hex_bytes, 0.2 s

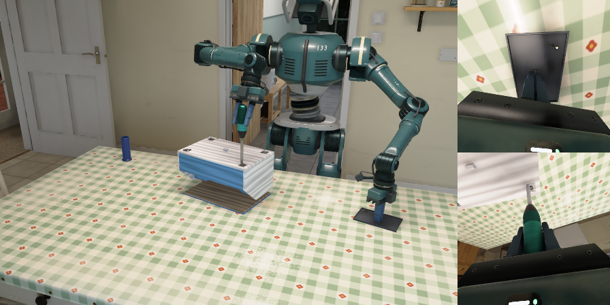R 41 414 1350, -24 89 -38, 85 0 -52, 34. L 525 742 1272, 0 100 1, 76 0 64, 2. Base. Camera 757, 0 36 93, 100 0 0

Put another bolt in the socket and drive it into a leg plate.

804804806800800800FD9800800800800800800F5E800800800
